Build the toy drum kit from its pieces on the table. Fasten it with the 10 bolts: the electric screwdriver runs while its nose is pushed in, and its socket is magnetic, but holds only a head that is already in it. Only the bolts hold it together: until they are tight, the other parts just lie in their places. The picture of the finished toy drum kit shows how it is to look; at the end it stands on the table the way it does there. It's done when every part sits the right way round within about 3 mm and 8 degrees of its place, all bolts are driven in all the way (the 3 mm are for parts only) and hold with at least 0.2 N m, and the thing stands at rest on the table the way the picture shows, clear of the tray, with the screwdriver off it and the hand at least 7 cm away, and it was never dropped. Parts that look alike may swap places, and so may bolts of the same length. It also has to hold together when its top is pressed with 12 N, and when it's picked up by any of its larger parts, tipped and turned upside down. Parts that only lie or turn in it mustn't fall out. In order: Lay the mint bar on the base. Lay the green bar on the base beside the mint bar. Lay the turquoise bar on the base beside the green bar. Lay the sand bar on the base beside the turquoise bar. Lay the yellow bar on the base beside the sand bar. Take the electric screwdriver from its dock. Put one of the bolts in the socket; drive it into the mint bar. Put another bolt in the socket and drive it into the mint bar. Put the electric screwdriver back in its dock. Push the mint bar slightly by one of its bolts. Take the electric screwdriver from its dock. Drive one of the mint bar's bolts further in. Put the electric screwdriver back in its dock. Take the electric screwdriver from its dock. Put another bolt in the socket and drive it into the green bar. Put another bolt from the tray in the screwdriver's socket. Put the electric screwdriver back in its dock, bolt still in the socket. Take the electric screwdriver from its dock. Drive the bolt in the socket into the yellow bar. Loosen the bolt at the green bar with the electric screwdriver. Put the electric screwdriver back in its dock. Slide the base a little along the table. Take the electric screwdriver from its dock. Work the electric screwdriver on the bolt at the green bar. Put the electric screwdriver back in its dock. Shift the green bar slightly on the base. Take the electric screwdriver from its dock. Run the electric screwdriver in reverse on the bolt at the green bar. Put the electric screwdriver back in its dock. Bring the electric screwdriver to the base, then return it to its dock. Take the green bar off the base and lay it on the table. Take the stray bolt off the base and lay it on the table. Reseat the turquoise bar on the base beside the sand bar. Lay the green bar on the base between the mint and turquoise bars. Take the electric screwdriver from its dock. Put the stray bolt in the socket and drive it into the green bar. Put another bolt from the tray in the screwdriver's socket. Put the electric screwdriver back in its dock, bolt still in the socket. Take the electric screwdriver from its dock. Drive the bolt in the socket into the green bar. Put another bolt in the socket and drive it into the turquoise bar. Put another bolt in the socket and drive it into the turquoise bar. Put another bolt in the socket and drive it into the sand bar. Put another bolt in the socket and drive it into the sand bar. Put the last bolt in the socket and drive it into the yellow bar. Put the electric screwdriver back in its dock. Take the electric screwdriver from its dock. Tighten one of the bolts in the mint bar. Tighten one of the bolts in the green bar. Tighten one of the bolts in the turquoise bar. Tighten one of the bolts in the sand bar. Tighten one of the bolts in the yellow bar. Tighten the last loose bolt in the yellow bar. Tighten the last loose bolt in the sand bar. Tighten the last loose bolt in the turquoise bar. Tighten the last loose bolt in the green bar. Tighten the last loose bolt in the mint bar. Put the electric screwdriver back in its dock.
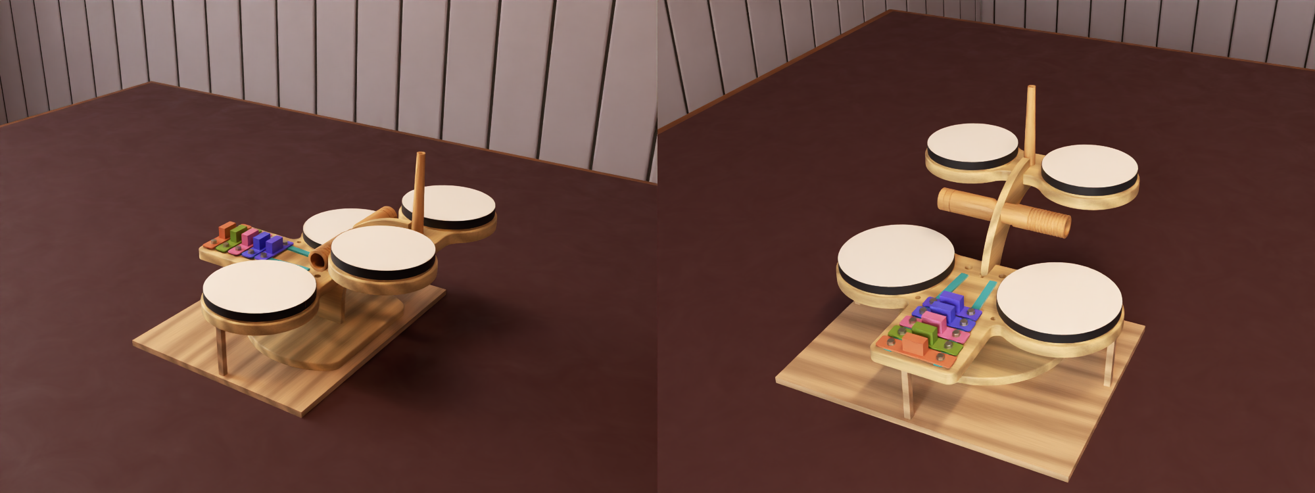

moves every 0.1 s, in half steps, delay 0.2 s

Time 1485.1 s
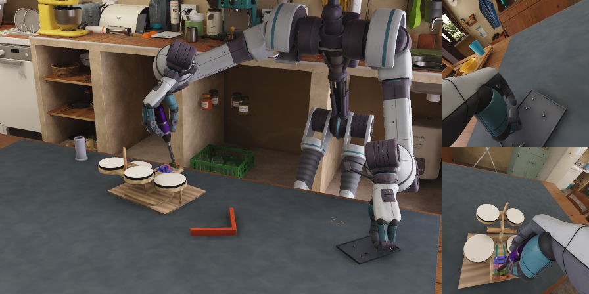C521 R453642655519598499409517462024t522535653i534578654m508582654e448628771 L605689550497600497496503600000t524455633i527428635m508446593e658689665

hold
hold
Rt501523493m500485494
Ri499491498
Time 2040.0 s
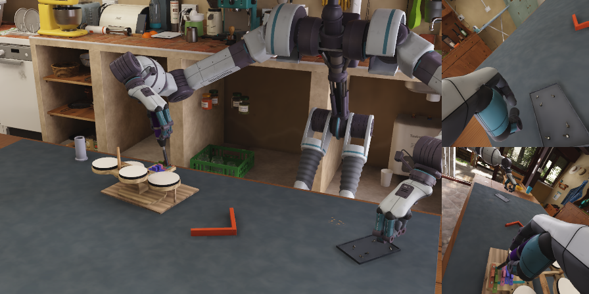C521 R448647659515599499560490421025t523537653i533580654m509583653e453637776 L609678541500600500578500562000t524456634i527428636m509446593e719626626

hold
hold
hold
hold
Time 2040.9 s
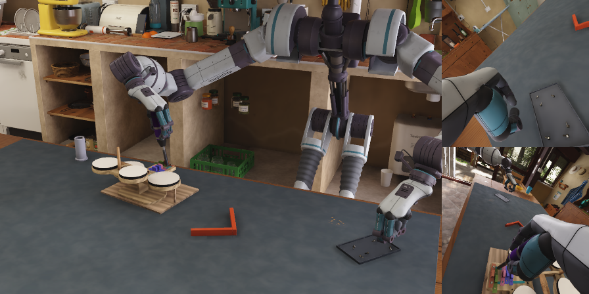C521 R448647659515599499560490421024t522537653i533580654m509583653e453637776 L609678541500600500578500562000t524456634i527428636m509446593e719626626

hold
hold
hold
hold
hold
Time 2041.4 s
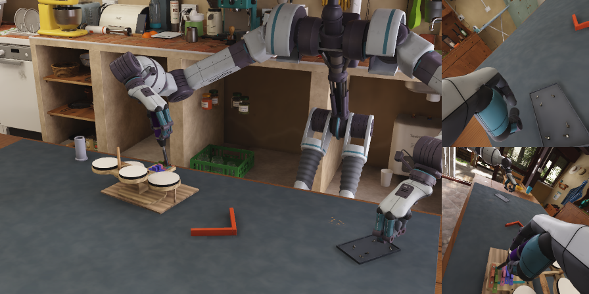C521 R448647659514599499560490421025t522537653i533580654m509583653e453637776 L609678541500600500578500562000t524456634i527428636m509446593e719626626

hold
hold
hold
hold
hold
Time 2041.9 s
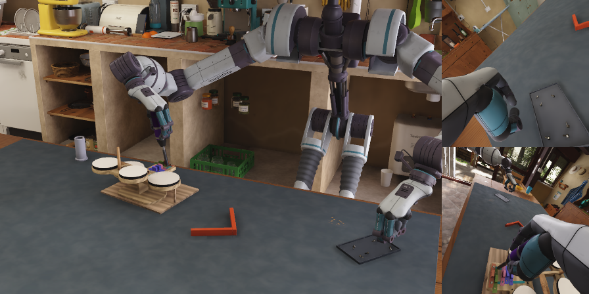C521 R448647659514599499560490421025t522537653i533580654m509583653e453637776 L609678541500600500578500562000t524456634i527428636m509446593e719626626

hold
hold
hold
Rm499483493
hold
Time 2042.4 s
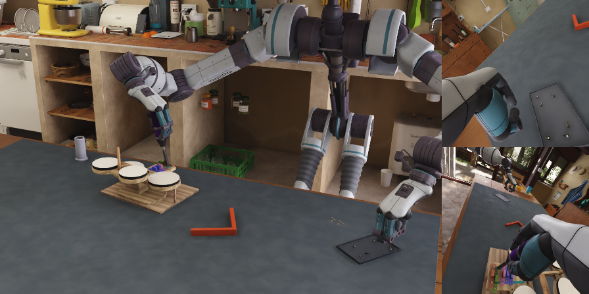C521 R448647659514599499560490421025t522537653i533580654m509583653e453637776 L609678541500600500578500562000t524456634i527428636m509446593e719626626

Ri499492498
hold
hold
hold
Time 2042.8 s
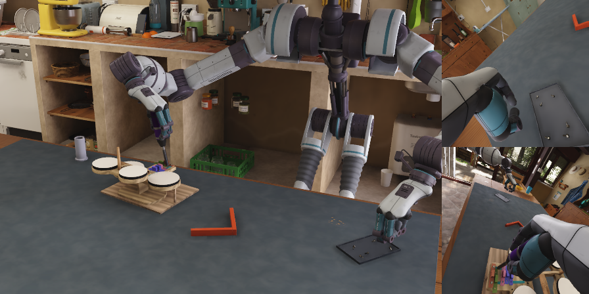C521 R448647659514599499560490421024t522537653i533580654m509583653e453637776 L609678541500600500578500562000t524456634i527428636m509446593e719626626

hold
hold
hold
hold
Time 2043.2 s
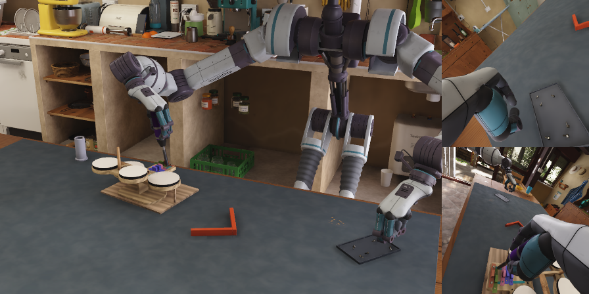C521 R448647659515599499560490421024t522537653i533580654m509583653e453637776 L609678541500600500578500562000t524456634i527428636m509446593e719626626

hold
R499500498501504502500
R501500497503514501500
R501498497504522500500
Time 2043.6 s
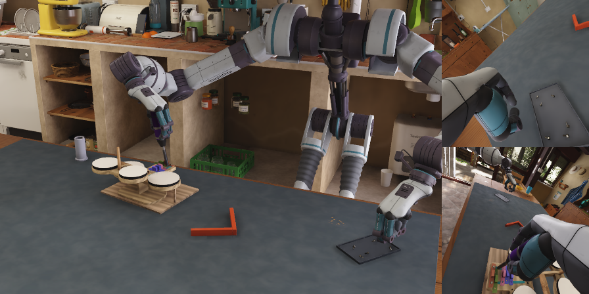C521 R448647659514599499559491420024t522537653i533580654m509583653e453637776 L609678541500600500578500562000t524456634i527428636m509446593e719626626

R501500497504526500500
R501500497506526501500
R502498499506526501500
R502498499504526500500
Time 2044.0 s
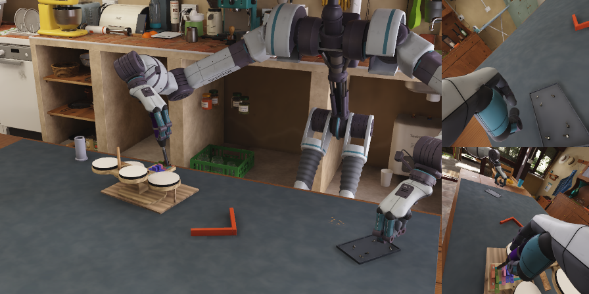C521 R448647659514599501545494411024t522537653i533580654m509583653e453636780 L609678541500600500578500562000t524456634i527428636m509446593e719626626

R500500500504526500500
R499500498506526501500
R499500498506526501500
R501500497504524500500
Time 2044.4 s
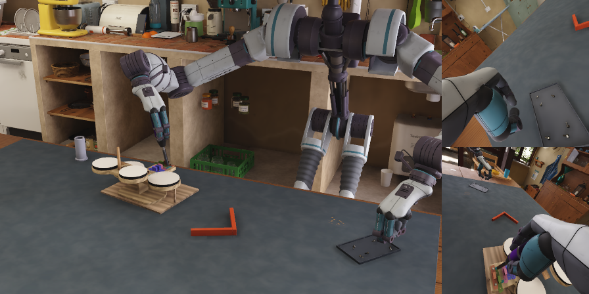C521 R448647658514599502525499403024t522537653i533580654m509583653e453635783 L609678541500600500578500563000t524456634i527428636m509446593e719626626

R501500497504524500500
R501500497506526501500
R501500497506526501500
R502500496506526501500
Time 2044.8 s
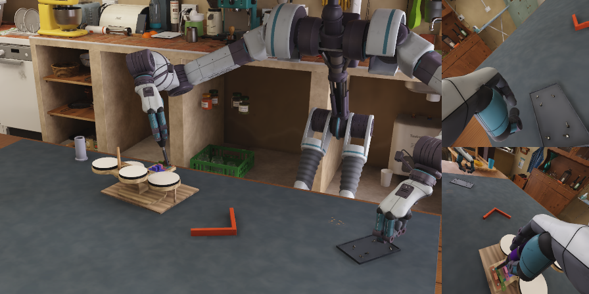C521 R448647658515599503509502400024t522537653i533580654m509583653e453633785 L609678541500600500578500562000t524456634i527428636m509446593e719626626

R502500499506526501500
R500500500506526501500
R498500501504524500500
R499498498504524500500
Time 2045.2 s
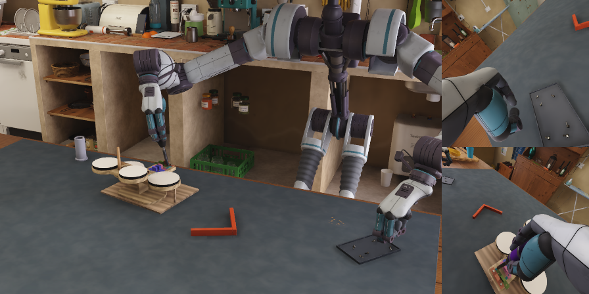C521 R448647658515599505490506401024t522537653i533580654m509583653e452632786 L609678541500600500578500562000t524456634i527428636m509446593e719626626

R499500498506526501500
R498500497506526501500
R501498497506526501500
R501498497506526501500
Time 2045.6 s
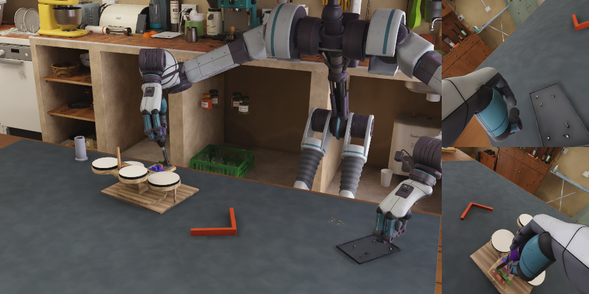C521 R448647657517598505471510405024t522537653i533580654m509583653e452631786 L609678541500600500578500562000t524456634i527428636m509446593e719626626

R499500498506526501500
R499500498506524501500
R500498500506524501500
R499500498506526501500
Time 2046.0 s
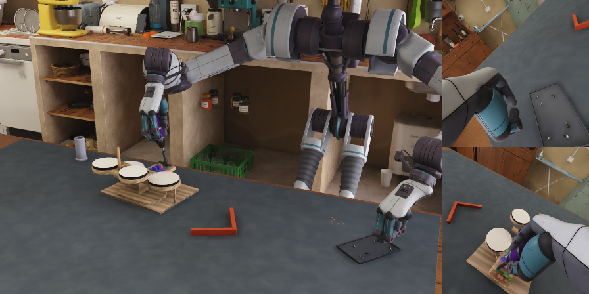C521 R448648657518598506454514412024t522537653i533580654m509583653e451631784 L609678541500600500578500562000t524456634i527428636m509446593e719626626

R499500498506526499500
R499500498506524499500
R499500498506524501500
R502500499506522501500
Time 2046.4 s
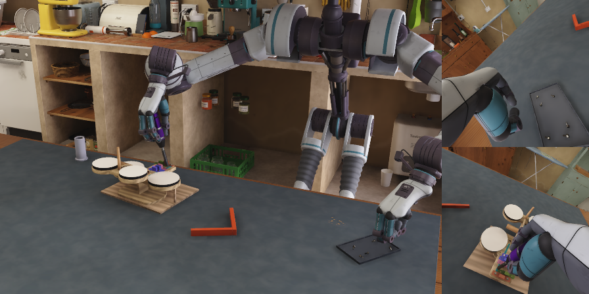C521 R448648657519598507439517423024t522537653i533580654m509583653e451632781 L609678541500600500578500563000t524456634i527428636m509446593e719626626

R502500499
hold
hold
hold
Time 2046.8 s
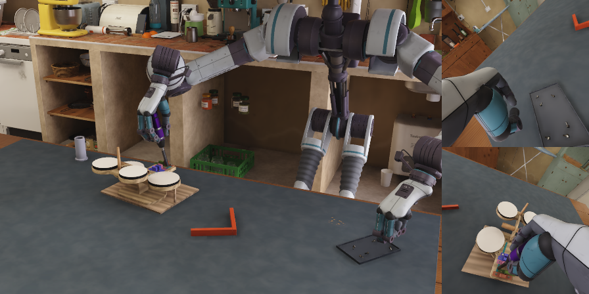C521 R448648656520598507431519430024t522537653i533580654m509583653e451633778 L609678541500600500578500562000t524456634i527428636m509446593e719626626

hold
hold
Re494486506
hold
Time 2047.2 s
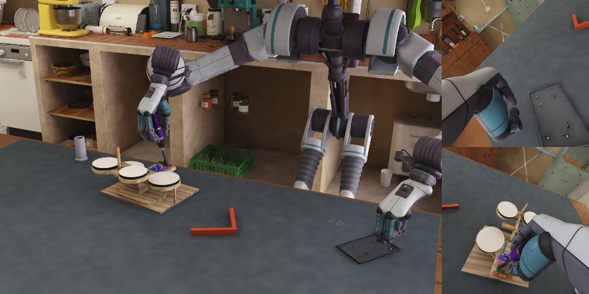C521 R448648656519598507432519430024t522537653i533580654m509583653e451633778 L609678541500600500578500562000t524456634i527428636m509446593e719626626

hold
hold
hold
hold
